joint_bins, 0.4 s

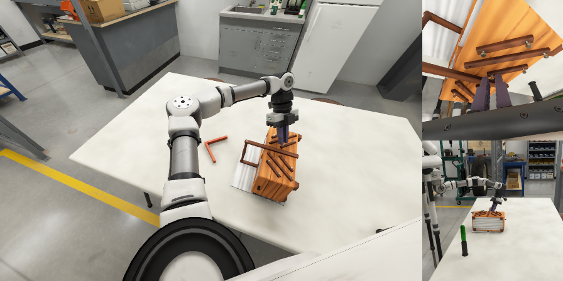R joints 2 93 90 81 58 90 -90, 569 -411 183, -49 -6 -87, 12 -99 0, 11. Torso joints 637. Base. Head -16 49. Camera 245 -21 666, 63 -18 -76, -27 -96 0

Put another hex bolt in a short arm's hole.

113 138 125 142 131 140 144 23 128 128 128 128 128 128
